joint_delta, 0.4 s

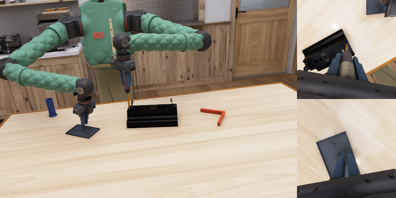R joints 73 35 -89 99 77 -98 -167, 736 -130 41, -16 -20 -97, -78 62 0, 9. L joints 76 40 -75 112 -98 99 20, 712 109 217, 0 -1 -100, -77 -64 0, 31. Torso joints 661. Base. Camera 1909 113 635, -92 8 -39, 12 99 -8

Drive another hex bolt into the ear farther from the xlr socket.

R498499499498498502499501 L487497507500488506499490 T504 B500500500
